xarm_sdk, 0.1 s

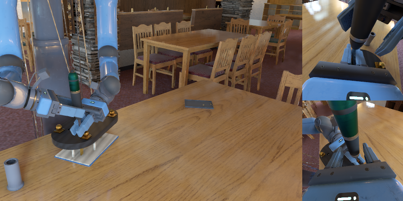R 519 -121 212, 12 91 -39, 99 -14 -3, 62. L 530 -129 138, 46 -79 -41, -87 -50 0, 14. Base. Camera 1291 -404 573, -74 55 -38, 58 81 3
right.set_servo_cartesian([519.4, -121.0, 212.1, -175.4, -66.9, 77.8])
right.set_gripper_position(557)
left.set_servo_cartesian([529.5, -129.3, 137.7, -179.8, -65.5, -60.2])
left.set_gripper_position(125)
base.move(0.0, 0.0, 0.0)

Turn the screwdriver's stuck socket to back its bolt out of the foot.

right.set_servo_cartesian([521.3, -120.9, 211.7, -173.2, -66.5, 75.7])
left.set_servo_cartesian([532.2, -130.3, 137.3, -179.7, -65.8, -60.3])
left.set_gripper_position(261)
base.move(0.0, -0.1, 0.0)
